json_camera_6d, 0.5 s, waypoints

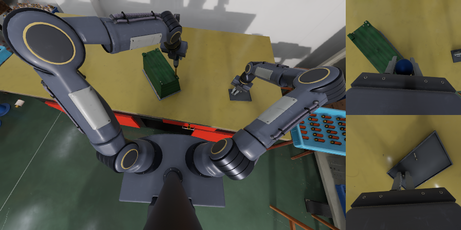R 436 -161 822, 0 39 92, 78 58 -25, 10. L 20 -305 600, 15 -9 98, 95 28 -12, 35. Base. Camera 1469, 0 -39 -92
{"right": {"position": [0.436, -0.161, 0.822], "rotation": [0.629, -0.715, 0.305, 0.778, 0.578, -0.247], "gripper": 0.010}, "left": {"position": [0.020, -0.305, 0.600], "rotation": [0.269, -0.954, -0.129, 0.951, 0.284, -0.119], "gripper": 0.035}, "base": [0.000, 0.000, 0.000]}

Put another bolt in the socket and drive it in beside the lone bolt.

{"right": {"position": [0.432, -0.157, 0.819], "rotation": [0.629, -0.715, 0.305, 0.777, 0.578, -0.247], "gripper": 0.010}, "left": {"position": [0.021, -0.301, 0.607], "rotation": [0.269, -0.955, -0.124, 0.951, 0.283, -0.121], "gripper": 0.000}, "base": [0.000, 0.000, 0.000]}
